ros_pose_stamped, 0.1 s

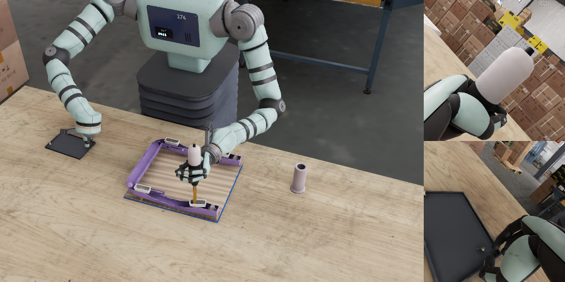R 422 -194 17, 7 -15 -99, -91 -41 0, 5, tips 15 27 90, 15 52 92, 6 37 62. L 591 240 182, 71 -70 3, -70 -71 4, 0, tips 13 -32 101, 17 -38 104, 4 -36 101. Base. Camera 1477 688 1132, -71 -28 -64, -37 93 1
right_pose: {position: {x: 0.4224, y: -0.1945, z: 0.0172}, orientation: {x: 0.835, y: -0.543, z: 0.071, w: 0.046}}
right_gripper: {position: 0.0050}
right_thumb: {thumb_x: 0.0148, thumb_y: 0.0267, thumb_z: 0.0904}
right_index: {index_x: 0.0149, index_y: 0.0519, index_z: 0.0919}
right_middle: {middle_x: 0.0056, middle_y: 0.0365, middle_z: 0.0621}
left_pose: {position: {x: 0.5906, y: 0.2396, z: 0.1816}, orientation: {x: 0.650, y: -0.252, z: 0.657, w: 0.285}}
left_gripper: {position: 0.0000}
left_thumb: {thumb_x: 0.0131, thumb_y: -0.0320, thumb_z: 0.1014}
left_index: {index_x: 0.0172, index_y: -0.0379, index_z: 0.1036}
left_middle: {middle_x: 0.0035, middle_y: -0.0356, middle_z: 0.1009}
base: {forward: 0.0000, left: 0.0000, turn_left: 0.000}

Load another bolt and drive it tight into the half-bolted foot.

right_pose: {position: {x: 0.4226, y: -0.1945, z: 0.0170}, orientation: {x: 0.835, y: -0.543, z: 0.071, w: 0.047}}
right_thumb: {thumb_x: 0.0149, thumb_y: 0.0266, thumb_z: 0.0904}
right_index: {index_x: 0.0149, index_y: 0.0520, index_z: 0.0919}
right_middle: {middle_x: 0.0056, middle_y: 0.0365, middle_z: 0.0622}
left_pose: {position: {x: 0.5888, y: 0.2387, z: 0.1780}, orientation: {x: 0.650, y: -0.250, z: 0.658, w: 0.287}}
left_thumb: {thumb_x: 0.0190, thumb_y: -0.0474, thumb_z: 0.0962}
left_index: {index_x: 0.0152, index_y: -0.0161, index_z: 0.0897}
left_middle: {middle_x: 0.0037, middle_y: -0.0352, middle_z: 0.1009}
